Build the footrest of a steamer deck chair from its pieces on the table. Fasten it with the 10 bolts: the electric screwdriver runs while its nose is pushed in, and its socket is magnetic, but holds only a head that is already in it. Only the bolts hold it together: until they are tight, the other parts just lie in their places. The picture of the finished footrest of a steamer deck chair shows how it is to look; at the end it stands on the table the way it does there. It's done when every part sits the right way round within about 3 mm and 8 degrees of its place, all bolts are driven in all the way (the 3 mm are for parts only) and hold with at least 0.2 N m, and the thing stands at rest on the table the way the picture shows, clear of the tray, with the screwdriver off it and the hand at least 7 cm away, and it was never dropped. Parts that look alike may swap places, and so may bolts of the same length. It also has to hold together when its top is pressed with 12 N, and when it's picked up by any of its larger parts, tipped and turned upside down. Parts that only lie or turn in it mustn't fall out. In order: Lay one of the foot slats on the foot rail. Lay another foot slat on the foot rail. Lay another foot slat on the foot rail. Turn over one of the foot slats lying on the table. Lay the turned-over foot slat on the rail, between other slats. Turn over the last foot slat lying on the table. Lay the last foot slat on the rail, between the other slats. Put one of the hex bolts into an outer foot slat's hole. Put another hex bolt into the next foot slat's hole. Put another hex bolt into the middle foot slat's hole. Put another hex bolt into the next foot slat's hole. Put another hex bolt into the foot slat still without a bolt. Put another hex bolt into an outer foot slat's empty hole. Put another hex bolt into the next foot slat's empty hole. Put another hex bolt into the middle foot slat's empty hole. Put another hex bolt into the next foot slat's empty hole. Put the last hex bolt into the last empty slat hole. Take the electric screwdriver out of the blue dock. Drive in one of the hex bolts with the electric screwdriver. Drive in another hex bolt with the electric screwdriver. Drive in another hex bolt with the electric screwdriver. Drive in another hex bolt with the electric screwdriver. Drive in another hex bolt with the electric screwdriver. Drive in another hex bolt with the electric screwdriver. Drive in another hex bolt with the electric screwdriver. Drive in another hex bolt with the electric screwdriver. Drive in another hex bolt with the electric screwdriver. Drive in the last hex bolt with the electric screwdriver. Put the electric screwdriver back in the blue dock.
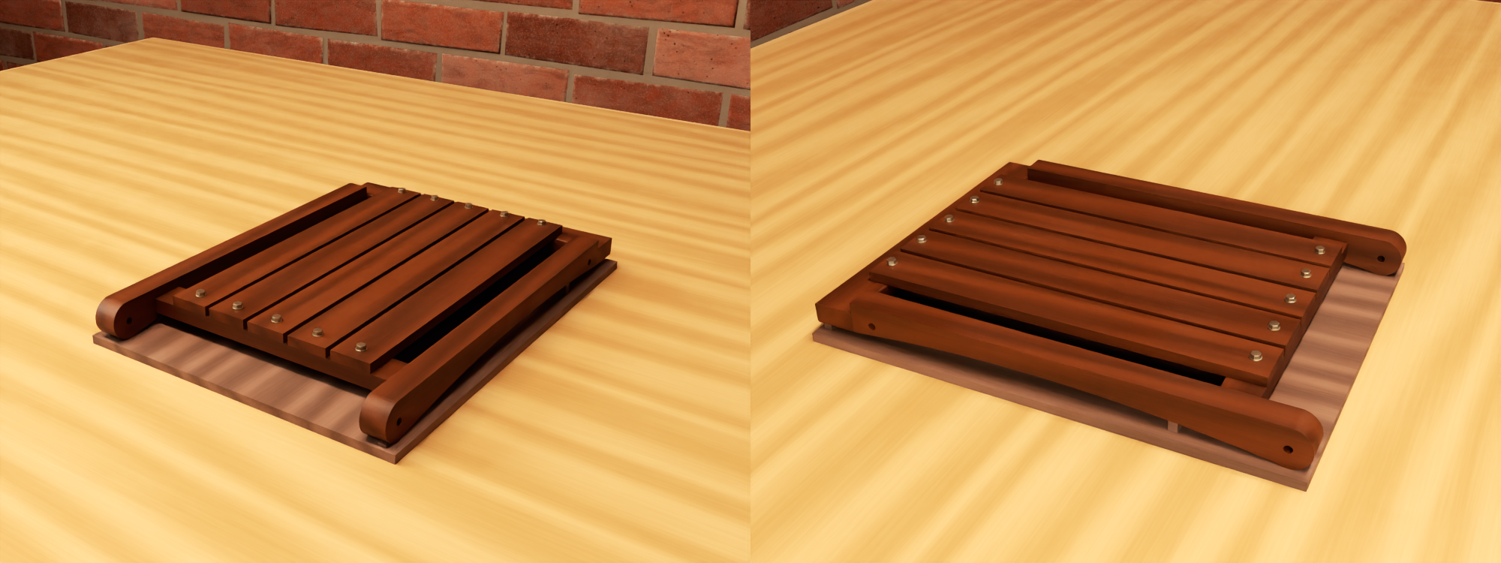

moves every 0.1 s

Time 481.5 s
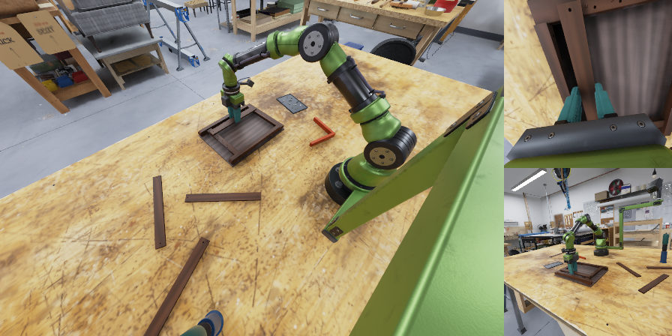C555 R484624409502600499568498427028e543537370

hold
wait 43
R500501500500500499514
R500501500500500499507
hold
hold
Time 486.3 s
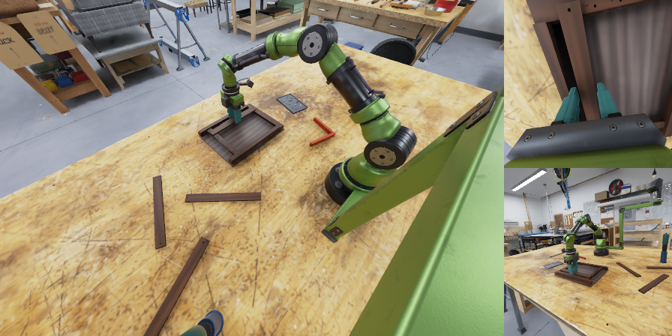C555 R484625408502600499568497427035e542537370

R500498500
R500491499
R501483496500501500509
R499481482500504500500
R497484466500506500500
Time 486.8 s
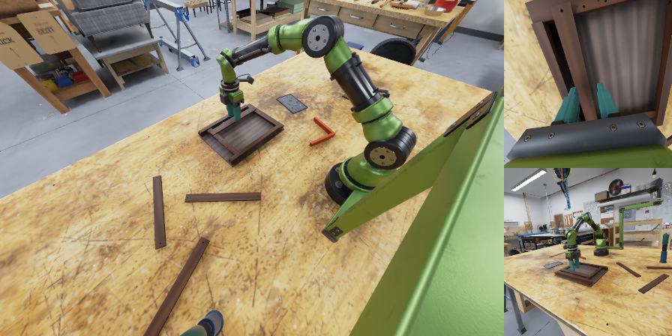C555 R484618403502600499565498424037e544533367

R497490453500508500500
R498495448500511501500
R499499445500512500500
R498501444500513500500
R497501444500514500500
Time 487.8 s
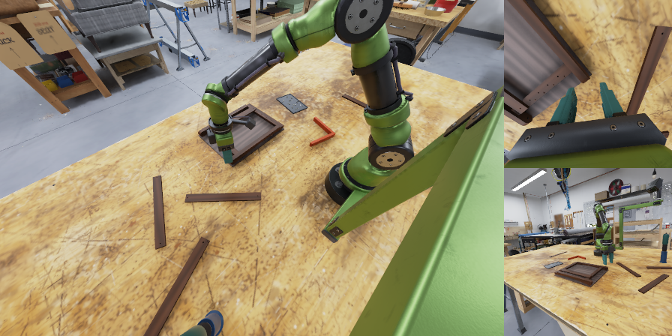C555 R480617345500600500524499403044e545516340

R497502444500513500500
R496503445500512500500
R496506450500511500500
R496510456500509500500
R497516467500507500500
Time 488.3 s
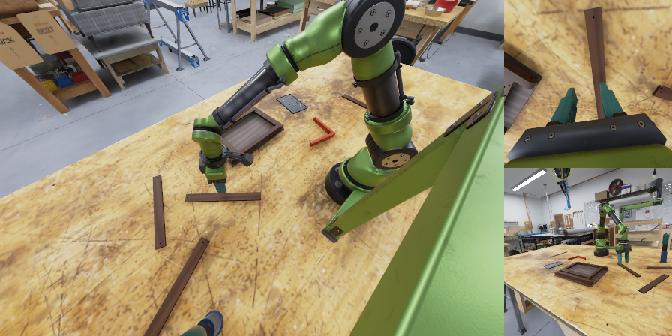C555 R478620319500600500505500400044e541517327

R498521478500505500500
R499520489
R500516496
R500509500
hold
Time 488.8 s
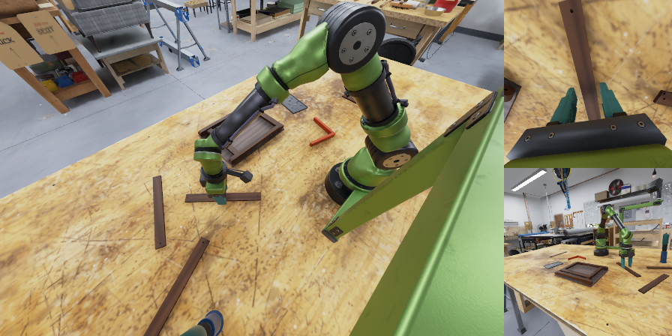C555 R478628314500600500502500400044e536521325

R500500500
R500500500
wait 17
R500501500
R500502499
R500503499
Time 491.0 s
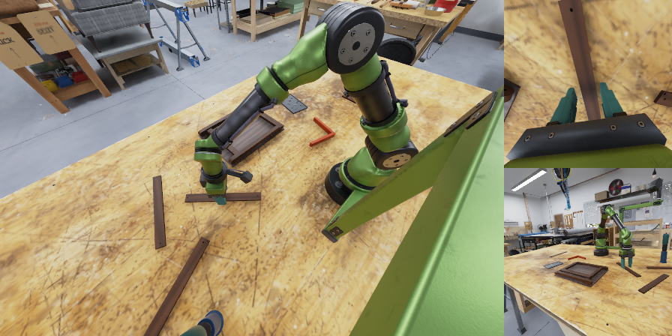C555 R478629314500600500502500400044e536521325

R501504499
R501505500
R500504500
R500503500
hold
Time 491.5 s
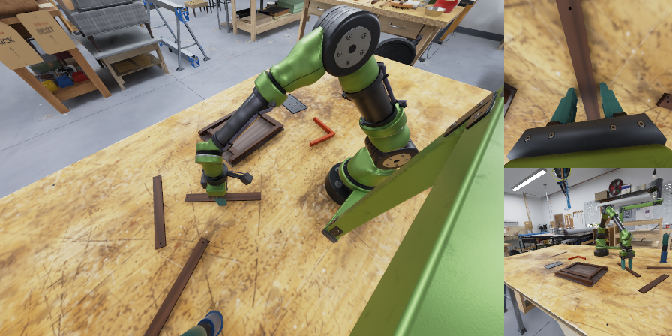C555 R478631314500600500502500400044e535522325

hold
R500500500500500500480
hold
hold
hold
hold
hold
hold
R500500500500500500495
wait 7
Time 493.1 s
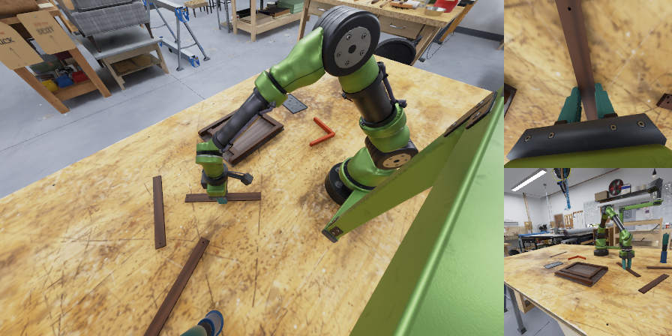C555 R478631314500600500502500400028e535522325

R500498500
R500490500
R500479502500502500500
R501468507500508500500
R502464514500515500500
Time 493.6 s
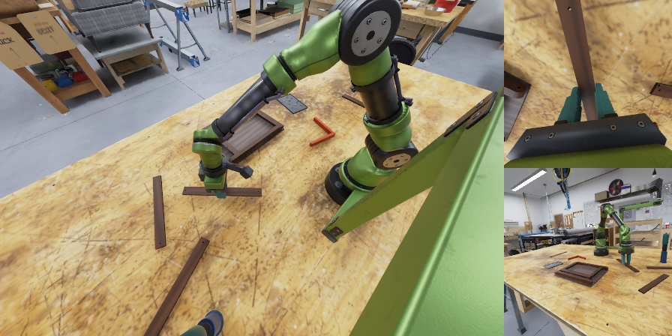C555 R478620316500600500494500400028e539518325

R504469525500523500500
R506477533500529500500
R508487537500532500500
R508493537500532500500
R507498536500531499500
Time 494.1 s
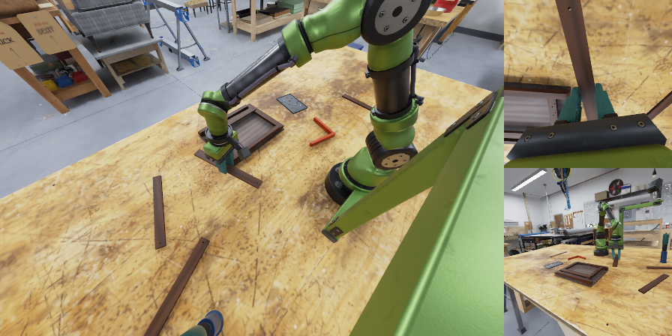C555 R482612334499600500443500418028e547512328

R506500534500531499500
R506501534500531500500
R506501533500531500500
R506501532500531500500
R506501532500531500500
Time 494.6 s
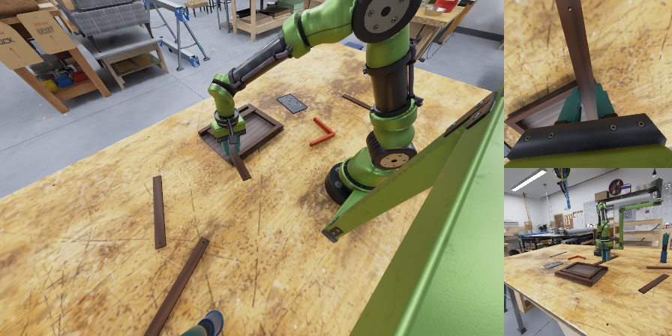C555 R485612352500600500407500462028e548512331

R506501532500531500500
R506500532500531500500
R506499532500531500500
R507499533500531500500
R507500535500531500500
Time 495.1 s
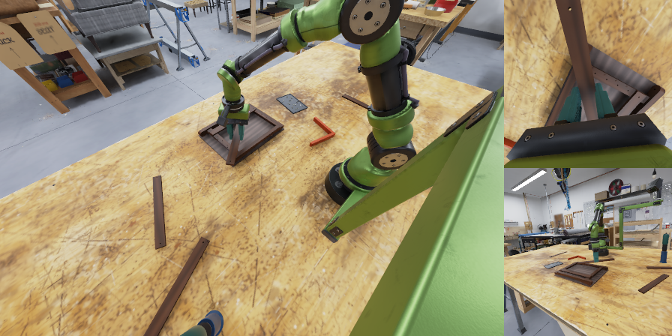C555 R489612369500600499402500520028e546514335

R507501537500531500500
R506502538500530500500
R507504540500529499500
R507507540500527500500
R507511536501523500500
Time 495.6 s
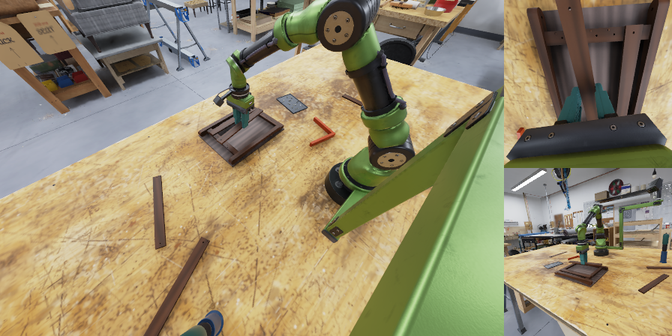C555 R493615390500600499426500567028e542519342

R505516526501514500500
R503519516
R501517508
R500512502500500500500
R500506500
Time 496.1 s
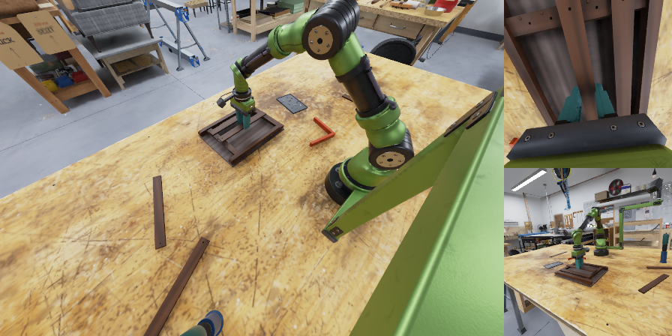C555 R494622396500600500432500573028e538524347

hold
hold
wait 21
R499501501
R499503501
R499504500
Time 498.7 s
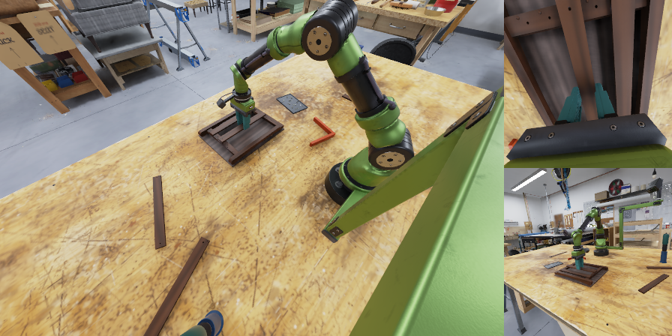C555 R494623396500600500432500573028e538525347

R500504500
R500504500
hold
R500502500
hold
hold
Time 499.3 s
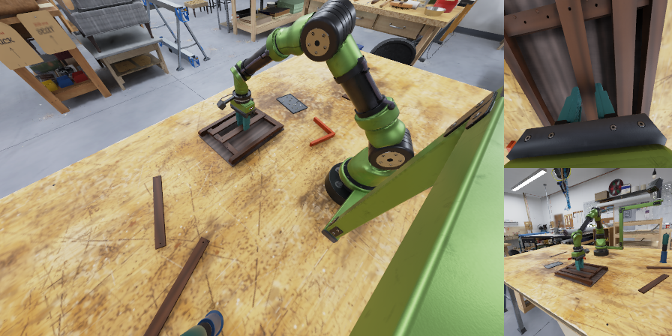C555 R494624396500600500432500573028e538525347

hold
hold
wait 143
R500501500500500500514
R500501500500500500507
hold
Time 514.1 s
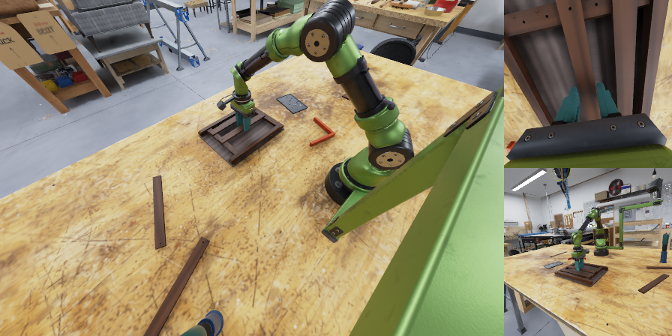C555 R494625396500600500432500573042e537525347

hold
hold
hold
R500497500
R499488499
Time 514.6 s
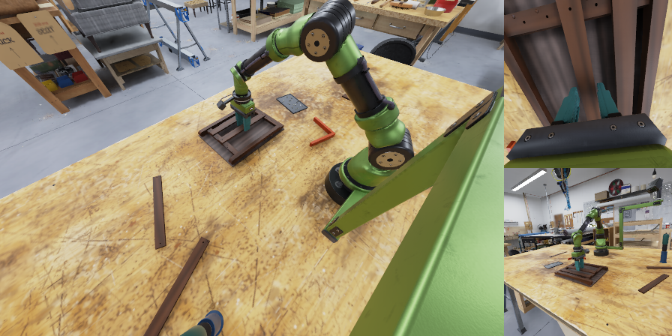C555 R494624396500600500432500573035e537525347

R495481494500498501509
R485481483501495502500
R475485471503491503500
R468491463504489503500
R464496459504487504500
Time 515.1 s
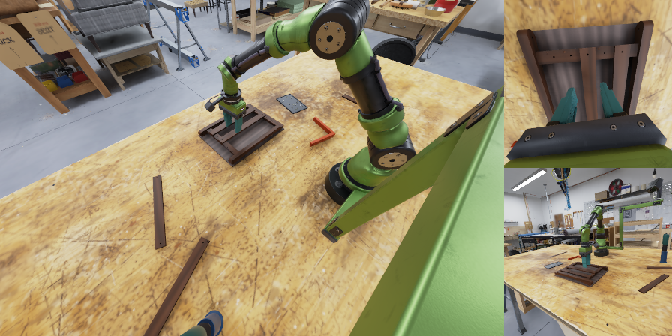C555 R482616383495600504422494563044e539521340

R462499457504485505500
R461500457504484506500
R462501457503484507500
R462501456503483507500
R463501454503482508500
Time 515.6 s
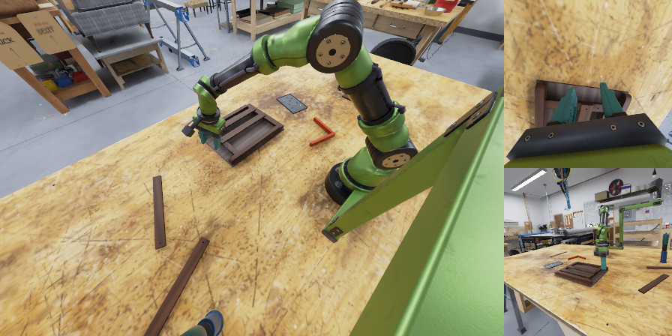C555 R461616360482598507409481536044e535522330

R463502453502482508500
R464502455502482508500
R464500456501482509500
R463499456501482509500
R462499456500482508500
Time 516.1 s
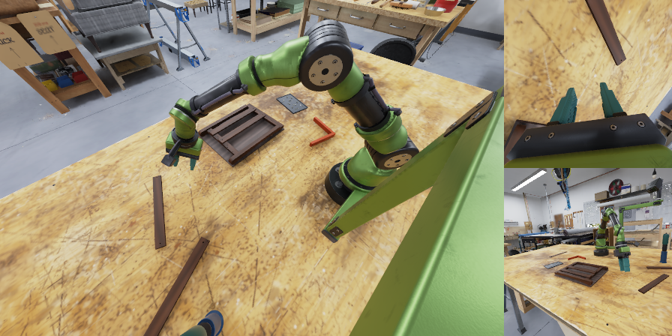C555 R444617338467594502406467507044e531527324

R463500456500483508500
R464500456499484508500
R464500455499485507500
R465501457499486507500
R467503459499488506500
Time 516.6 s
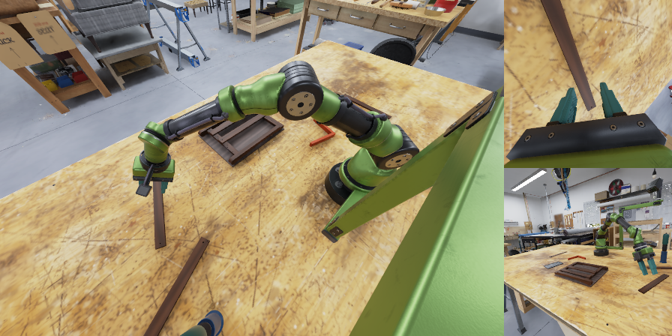C555 R424617315456589490413455480044e522538320

R470505464499490505500
R476509472499493504500
R484513480499495503500
R491514490
R497512497
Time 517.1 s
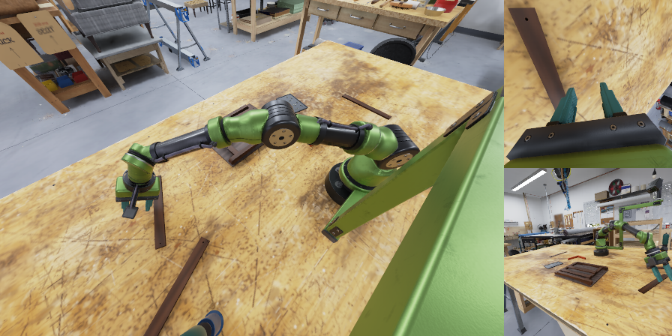C555 R413622301453587484418450471044e516554317

R499507500
hold
hold
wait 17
R500501500
R500504500
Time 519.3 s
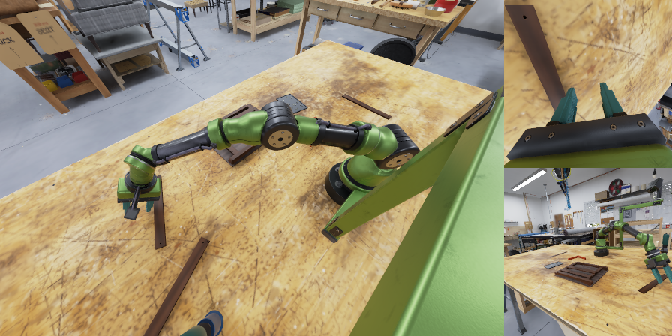C555 R413624301453587484418450471044e515555317

R500506500
R500506500
R501505501
R507503503
R514502505
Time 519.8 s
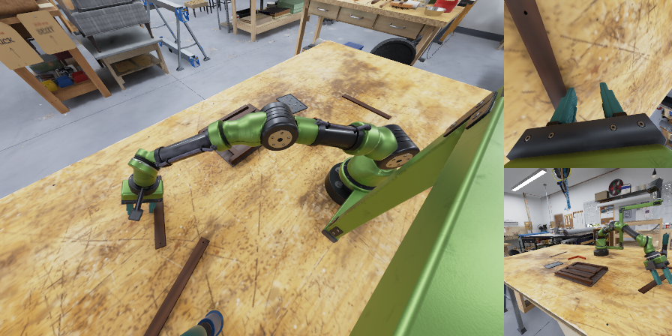C555 R414627302453587484418450471044e515554317

R520501507
R526502508
R528502509
R528502509
R526502509
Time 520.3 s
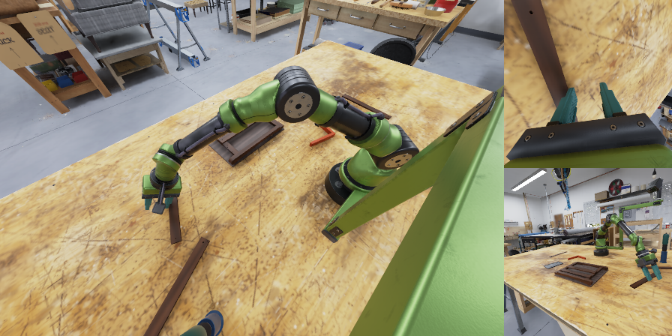C555 R425627305452586484419449471044e522539321

R522501508
R517501507
R511501504
R505501502
R502501500
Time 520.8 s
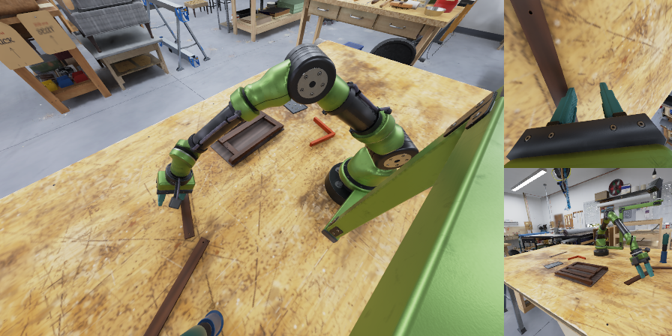C555 R434627309452586484419450471044e526533324

hold
hold
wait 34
R501499500500499499500
R505494502500500498500
R508490504502500494500
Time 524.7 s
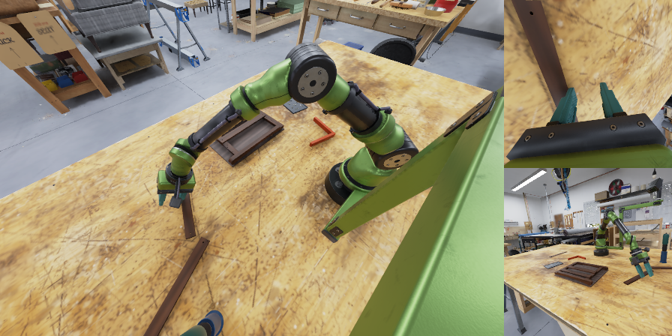C555 R436626309454587483418451471044e526532324

R511494504505500486500
R512499504507500479500
R513501504508501476500
R513501504509501477500
R513502503507500481500
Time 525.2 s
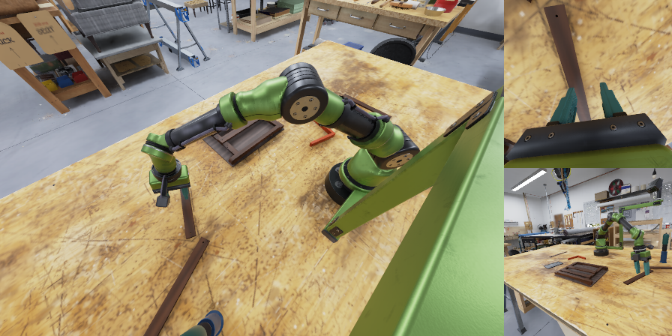C555 R442625311487599495406486468044e522539316

R512504502505500486500
R509508502503501492500
R505510500
hold
R501502500
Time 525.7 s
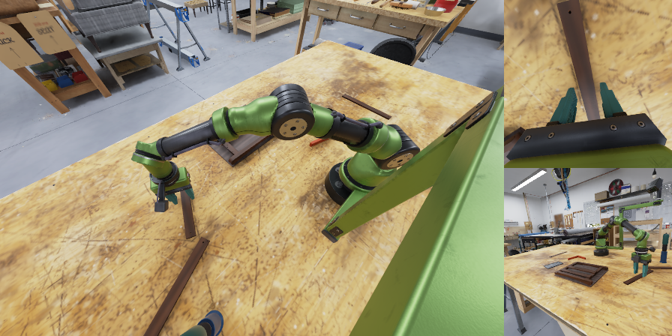C555 R446628312500600500405500468044e519545314

hold
hold
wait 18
R500501500
R500503501
R500504501
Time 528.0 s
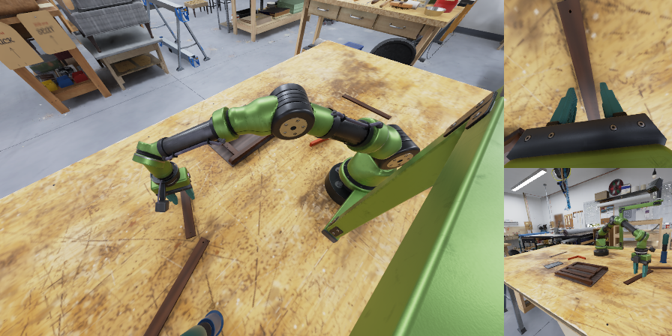C555 R446628312500600500405500468044e519545315

R500504501
R500504500
R500504500
R501503499
hold
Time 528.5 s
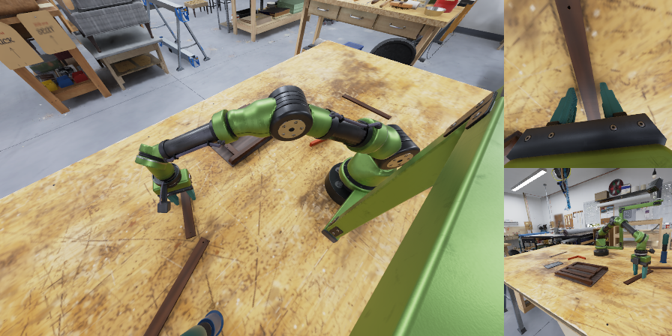C555 R446631312500600500405500468044e519546315

hold
R499500500500499500480
hold
hold
R501500500
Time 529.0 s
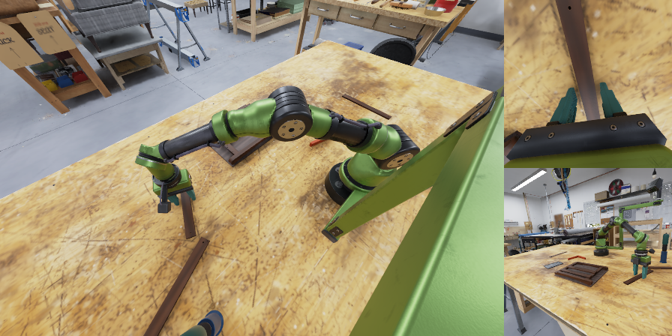C555 R446631312500600500406500467039e519546315

hold
R500500500
hold
R500500500500500500496
hold
R500500500
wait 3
R500500500500500500505
hold
R500497500
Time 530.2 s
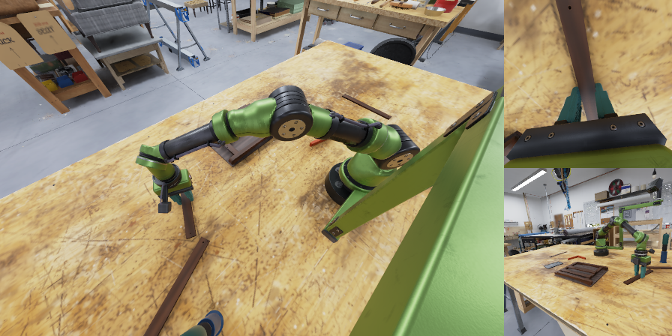C555 R446631312500600500406500467028e519546315

R500490500
R501480501500501500500
R504468504500504500500
R509463510500507500500
R518468522500511500500
